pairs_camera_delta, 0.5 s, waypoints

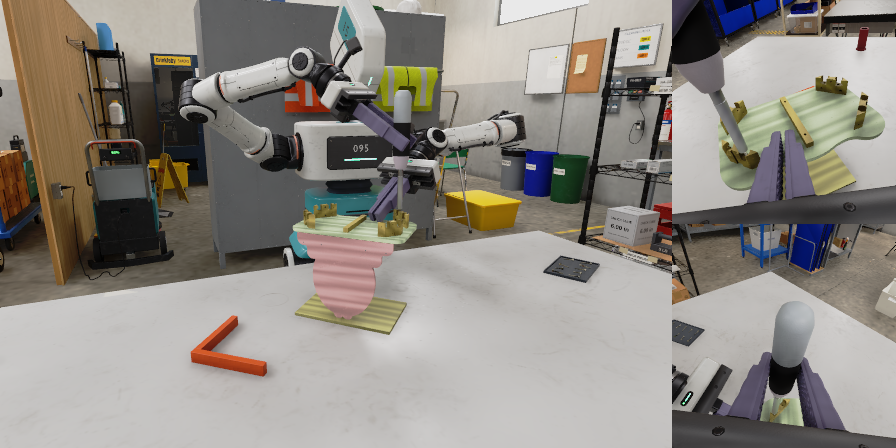R 131 -156 803, 73 65 -22, -48 25 -84, 32. L 84 -21 864, -54 65 -53, -78 -16 60, 4. Base. Camera 409, 0 -96 -27

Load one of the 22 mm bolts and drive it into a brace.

R: position x=+0 y=+7 z=+2 grip=-32 | L: position x=+0 y=+6 z=+2 rotation rx=+0.7 ry=+0.1 rz=-0.5 grip=+3 | base forward=+0 left=+0 turn_left=+0.0
